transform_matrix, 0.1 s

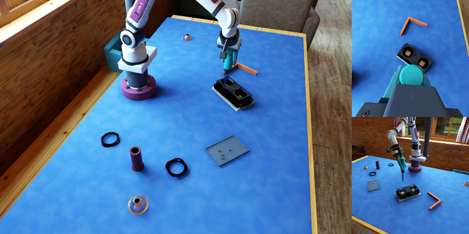R 410 42 226, 6 42 -90, 99 -16 -1, 33. Camera 486 -901 814, -22 67 -71, 95 31 0
matrix: 0.145 0.987 0.062 0.410 0.893 -0.158 0.421 0.042 0.425 -0.005 -0.905 0.226; gripper: 0.033

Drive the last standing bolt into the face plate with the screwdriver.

matrix: -0.046 0.999 -0.023 0.403 0.899 0.051 0.435 0.095 0.436 -0.001 -0.900 0.230; gripper: 0.000
